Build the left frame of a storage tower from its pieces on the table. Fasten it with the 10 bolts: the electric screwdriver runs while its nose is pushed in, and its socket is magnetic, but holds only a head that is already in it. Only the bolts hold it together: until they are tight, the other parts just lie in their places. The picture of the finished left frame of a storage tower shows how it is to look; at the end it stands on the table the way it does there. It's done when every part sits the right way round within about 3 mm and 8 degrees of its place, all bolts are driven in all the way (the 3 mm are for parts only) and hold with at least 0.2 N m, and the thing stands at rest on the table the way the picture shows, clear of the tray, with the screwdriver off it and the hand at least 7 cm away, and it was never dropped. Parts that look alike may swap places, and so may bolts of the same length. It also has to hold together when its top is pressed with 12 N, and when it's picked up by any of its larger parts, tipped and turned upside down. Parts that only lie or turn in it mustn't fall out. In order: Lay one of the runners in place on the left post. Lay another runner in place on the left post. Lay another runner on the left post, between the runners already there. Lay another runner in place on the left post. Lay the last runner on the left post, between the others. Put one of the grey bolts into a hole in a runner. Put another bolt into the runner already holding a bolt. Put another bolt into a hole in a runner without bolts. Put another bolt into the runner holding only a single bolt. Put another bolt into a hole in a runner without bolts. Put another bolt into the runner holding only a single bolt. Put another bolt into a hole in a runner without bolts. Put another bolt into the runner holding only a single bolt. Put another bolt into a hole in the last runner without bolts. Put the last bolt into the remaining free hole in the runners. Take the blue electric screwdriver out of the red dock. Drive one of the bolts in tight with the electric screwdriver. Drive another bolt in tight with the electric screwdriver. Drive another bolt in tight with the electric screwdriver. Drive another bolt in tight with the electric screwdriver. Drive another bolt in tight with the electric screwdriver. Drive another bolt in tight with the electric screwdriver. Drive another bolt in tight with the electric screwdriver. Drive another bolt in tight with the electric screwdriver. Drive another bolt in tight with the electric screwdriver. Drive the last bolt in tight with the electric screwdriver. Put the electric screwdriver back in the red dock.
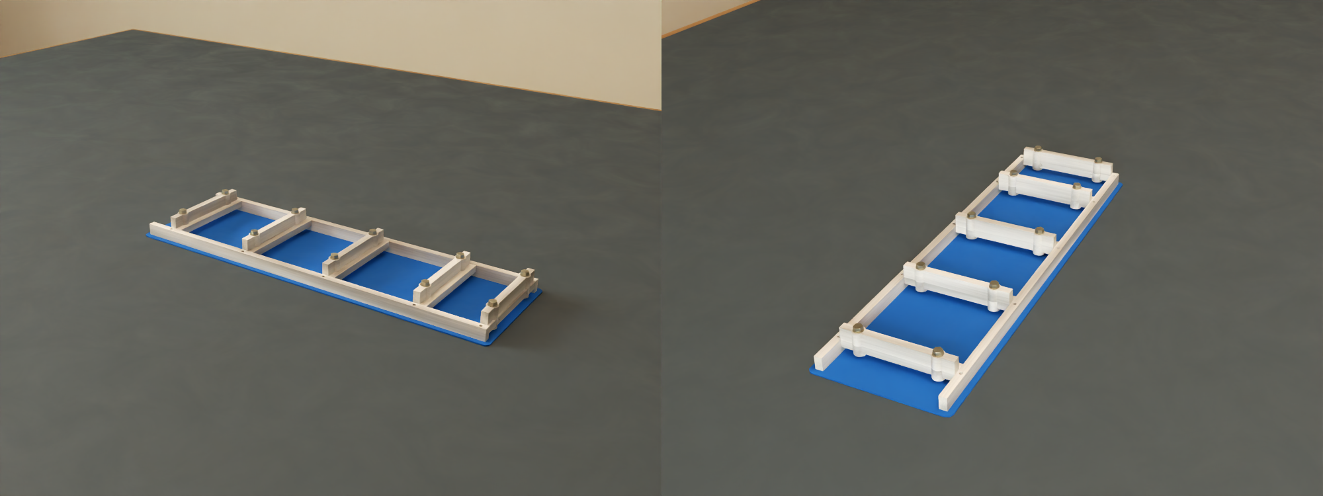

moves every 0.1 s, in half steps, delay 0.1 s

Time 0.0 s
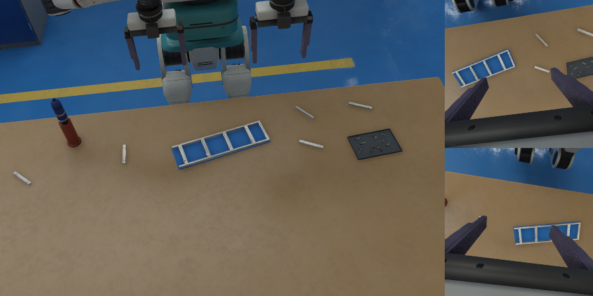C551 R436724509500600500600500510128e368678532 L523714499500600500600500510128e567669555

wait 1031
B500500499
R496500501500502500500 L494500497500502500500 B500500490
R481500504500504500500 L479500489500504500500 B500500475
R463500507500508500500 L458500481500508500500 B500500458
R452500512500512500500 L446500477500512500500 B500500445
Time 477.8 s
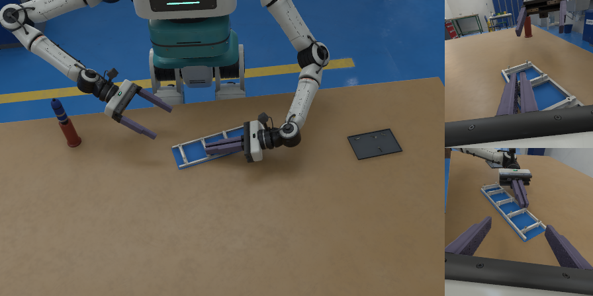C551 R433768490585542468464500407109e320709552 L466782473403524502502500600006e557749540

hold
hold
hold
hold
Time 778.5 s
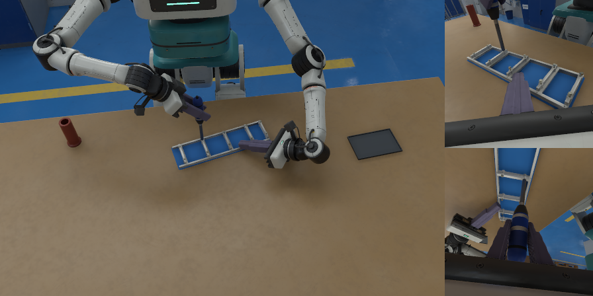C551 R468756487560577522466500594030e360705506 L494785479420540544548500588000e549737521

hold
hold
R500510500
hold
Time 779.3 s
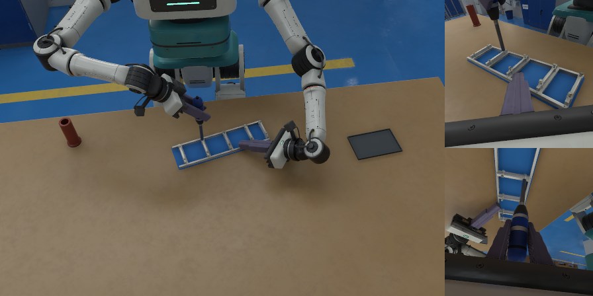C551 R468756487559577522465500594030e361706506 L494785479420540544548500588000e549737521

hold
hold
hold
hold
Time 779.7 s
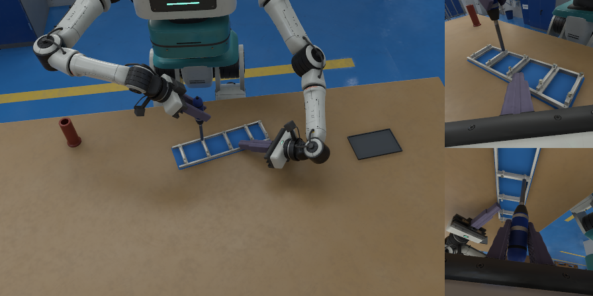C551 R468756487560577522466500594030e361706506 L494785479420540544548501588000e549737521

hold
R502512498
hold
R500510500
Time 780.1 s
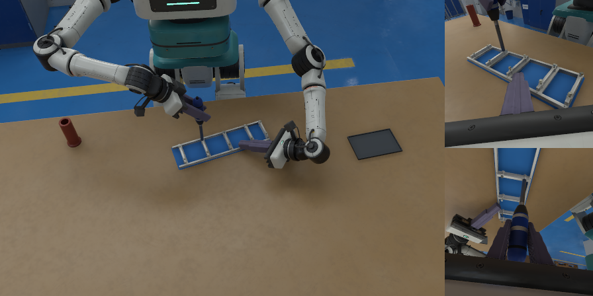C551 R468757487559577522466500594030e361706506 L494785479420540544548500588000e549737521

hold
R500512500
R500514500
hold
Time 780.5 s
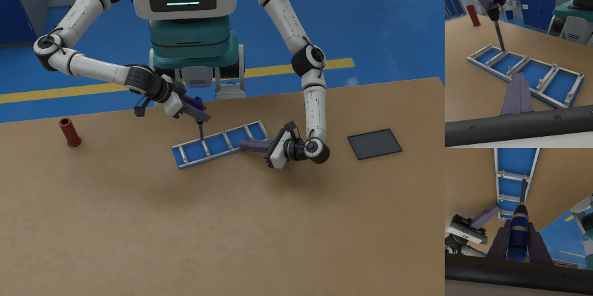C551 R468757487560577522465500594030e361706506 L494785479420540544548500588000e549737521

hold
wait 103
R500512500
R500508500
R500500500
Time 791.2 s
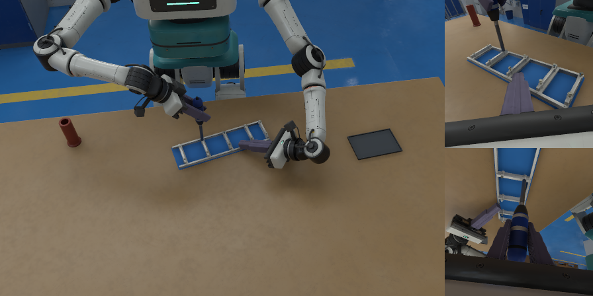C551 R468757487560577522466500594030e361706506 L494785479420540544548501588000e549737521

R502488500
R502482500
R502476500
R506480501
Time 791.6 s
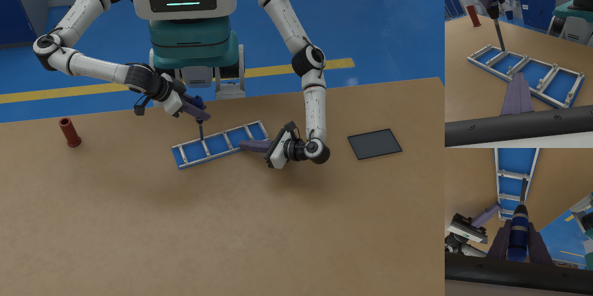C551 R468754487559577522466500594030e361704506 L494785479420540544548500588000e549737521

R520490504
R535494508
R554496519
R565498526
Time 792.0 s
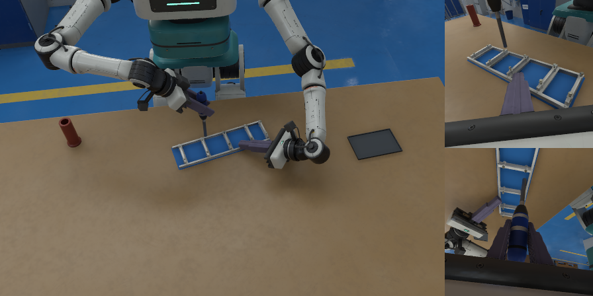C551 R472752489559577522465499594030e364703504 L494785479420540544548500588000e549737521

R560502524
R544506516
R525506507
R510506503
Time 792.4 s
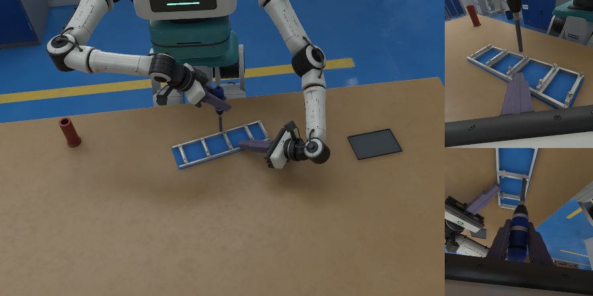C551 R485752493559578522465500594030e373703501 L494785479420540544548500588000e549737521

R504504502
hold
R502500498
R500502496
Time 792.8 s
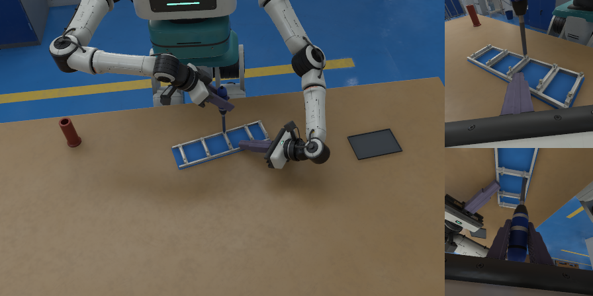C551 R486753494559577522466500594030e374703501 L494785479420540544548500588000e549737521

R500502498
hold
R500502498
hold
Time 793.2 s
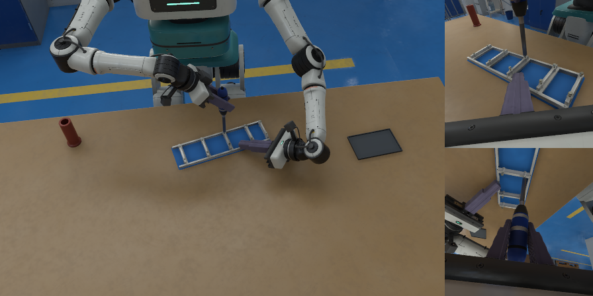C551 R486753494559577522466500594030e375703501 L494785479420540544548500588000e549737521

R500502500
hold
hold
R498504502
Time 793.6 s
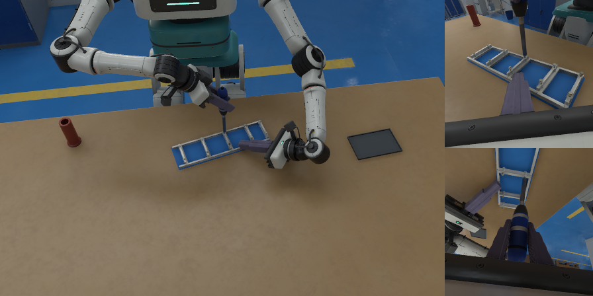C551 R486754494559577522466500594030e375703501 L494785479420540544548500588000e549737521

R498504500
hold
R498506498
hold
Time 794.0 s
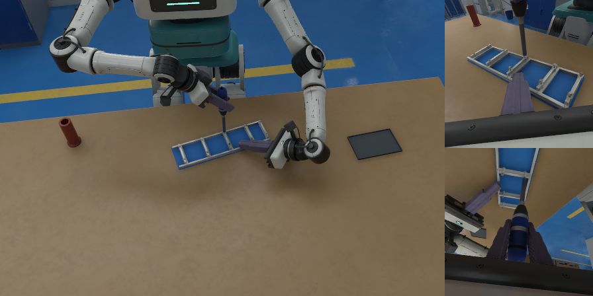C551 R486754494560577522466500594030e374703501 L494785479420540544548500588000e549737521

hold
hold
hold
hold
hold
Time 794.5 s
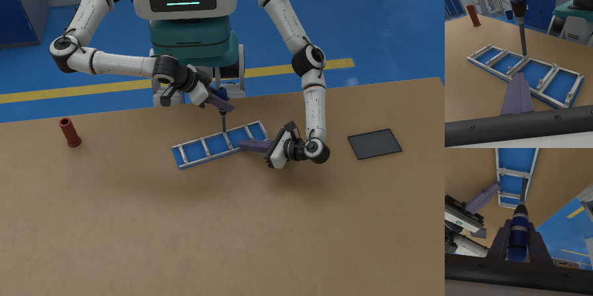C551 R486754494560577522465500594030e374704501 L494785479420540544548501588000e549737521

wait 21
R500502498
R500500500
R502498500
hold
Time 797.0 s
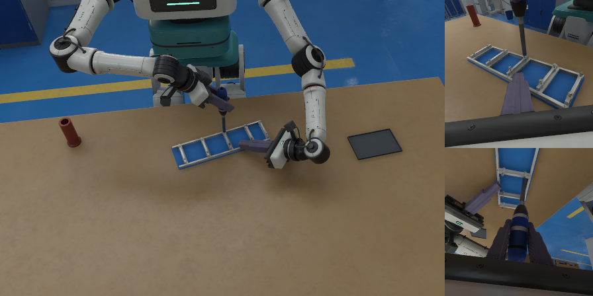C551 R486754494560577522466500594030e374703501 L494785479420540544548500588000e549737521

R500498498
R498498498
R498500498
hold
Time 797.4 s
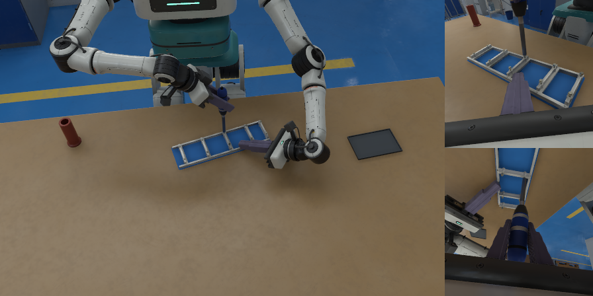C551 R486753494559577522466500594030e374703501 L494785479420540544548500588000e549737521

hold
hold
hold
R500502500
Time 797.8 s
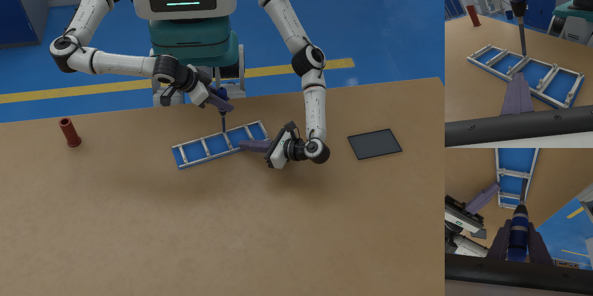C551 R486754494559577522465500594030e374703501 L494785479420540544548500588000e549737521

hold
hold
R498502500
hold
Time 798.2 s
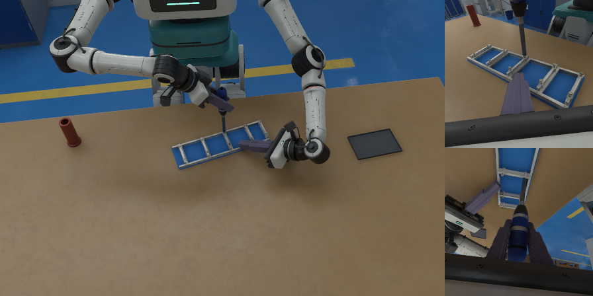C551 R486754494560577522466500594030e374703501 L494785479420540544548500588000e549737521

R498504498
hold
hold
R500506498
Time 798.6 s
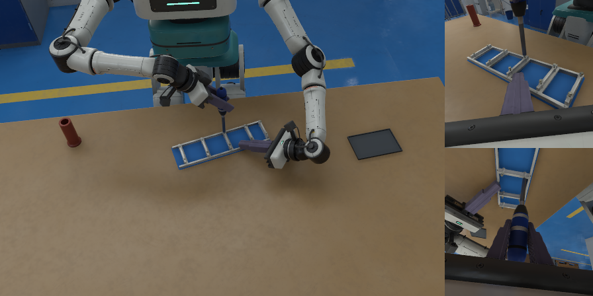C551 R486753494560577522465500594030e374704501 L494785479420540544548501588000e549737521

hold
R500506500
R500506500
hold
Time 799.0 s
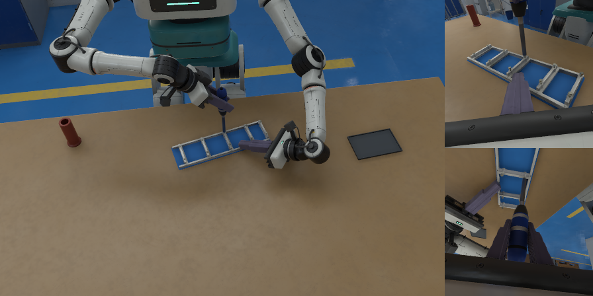C551 R486754494560577522466500594030e374704501 L494785479420540544548500588000e549737521

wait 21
R500504500
R500500500
R500500498
R502498498
hold
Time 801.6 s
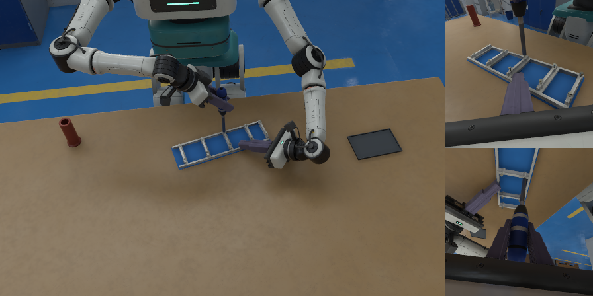C551 R486754494560577522466500594030e374703501 L494785479420540544548500588000e549737521

hold
R502498498
hold
R502500500
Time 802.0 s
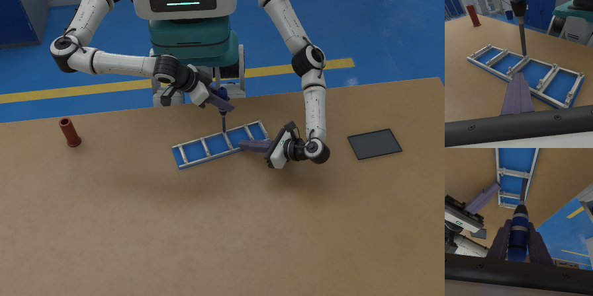C551 R486753493559577522465500594030e375703501 L494785479420540544548500588000e549737521

hold
R500502500
R500502498
hold
